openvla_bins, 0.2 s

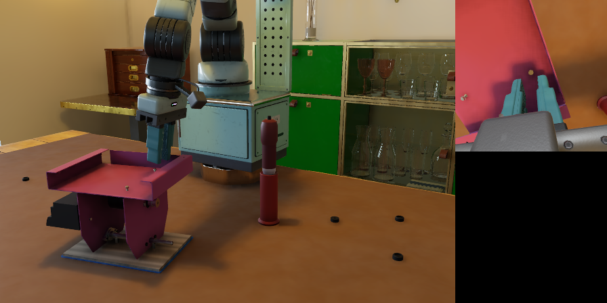R -134 6 901, -12 94 32, 49 -23 84, 18. Camera 417, -2 -97 -26

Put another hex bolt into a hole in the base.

130 120 119 123 171 139 136
